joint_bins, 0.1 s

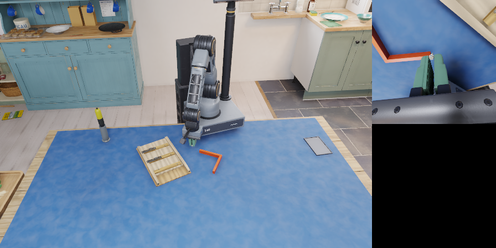R joints 36 13 135 1 36 0, 306 -179 123, -5 3 -100, -59 -81 0, 6. Torso joints 475. Base. Camera 1340 -518 1085, -76 22 -61, 30 95 -3

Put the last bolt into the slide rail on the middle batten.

139 132 125 125 121 145 0 128 128 128 128
